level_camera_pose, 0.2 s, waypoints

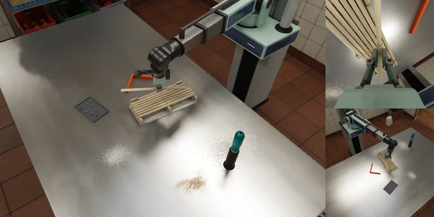R -19 879 908, -2 96 27, -6 -27 96, 11. Base. Camera 987, 0 75 66, 100 0 0
R495720477498596527494473596011 B500500500

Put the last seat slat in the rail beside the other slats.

R508720469488594531466467588007
